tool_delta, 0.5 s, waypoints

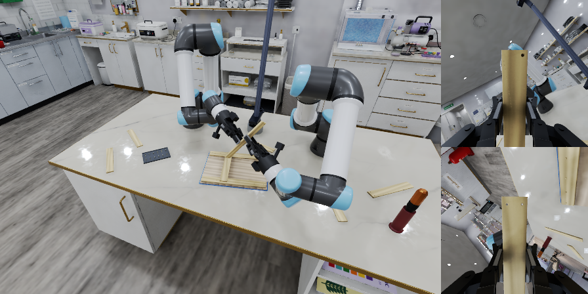R 64 561 795, 46 34 -82, 59 58 56, 36. L 112 545 762, -46 -34 82, 58 58 57, 36. Camera 805, -2 60 80, 100 3 0

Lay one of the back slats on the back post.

R500500500500500500496 L500500500500500500518
